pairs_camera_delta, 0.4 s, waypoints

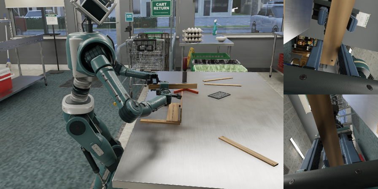R 128 -46 1580, 0 -32 95, 2 95 32, 39. L 80 -50 1596, 1 32 -95, -2 -95 -32, 30. Base. Camera 631, -2 -95 -32

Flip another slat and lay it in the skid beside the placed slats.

R: position x=+0 y=+2 z=-6 rotation rx=+0.0 ry=+0.0 rz=-0.1 grip=+8 | L: position x=+0 y=+0 z=+0 rotation rx=+0.0 ry=+0.0 rz=-0.1 grip=-30
